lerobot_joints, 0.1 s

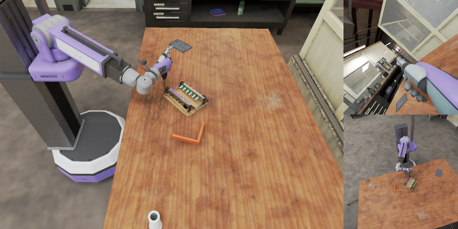R joints 29 78 63 93 -93 -14, 586 -41 1010, -18 98 3, 98 18 7, 0, tips 66 95 80, 22 32 69, 5 31 69, -11 30 70, -28 37 72. Torso joints 598. Base. Camera 653 -1021 1655, -1 66 -75, 100 2 0
{"j1.pos": 29.2, "j2.pos": 77.7, "j3.pos": 63.1, "j4.pos": 93.3, "j5.pos": -93.5, "j6.pos": -14.1, "grip.pos": 0, "thumb_x.pos": 65.6, "thumb_y.pos": 94.7, "thumb_z.pos": 79.6, "index_x.pos": 21.5, "index_y.pos": 32.0, "index_z.pos": 68.7, "middle_x.pos": 4.8, "middle_y.pos": 31.0, "middle_z.pos": 69.2, "ring_x.pos": -10.7, "ring_y.pos": 30.5, "ring_z.pos": 69.6, "little_x.pos": -27.6, "little_y.pos": 37.2, "little_z.pos": 72.4, "t1.pos": 598.0, "forward.pos": 0.0, "left.pos": 0.0, "turn_left.pos": 0.0}

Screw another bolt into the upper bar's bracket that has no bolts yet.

{"j1.pos": 29.2, "j2.pos": 78.1, "j3.pos": 62.0, "j4.pos": 93.2, "j5.pos": -93.5, "j6.pos": -13.9, "grip.pos": 0, "thumb_x.pos": 64.7, "thumb_y.pos": 96.1, "thumb_z.pos": 80.1, "index_x.pos": 21.5, "index_y.pos": 32.6, "index_z.pos": 62.7, "middle_x.pos": 5.0, "middle_y.pos": 32.9, "middle_z.pos": 63.1, "ring_x.pos": -10.8, "ring_y.pos": 31.6, "ring_z.pos": 64.5, "little_x.pos": -27.7, "little_y.pos": 36.7, "little_z.pos": 70.1, "t1.pos": 598.1, "forward.pos": 0.0, "left.pos": 0.2, "turn_left.pos": 0.0}
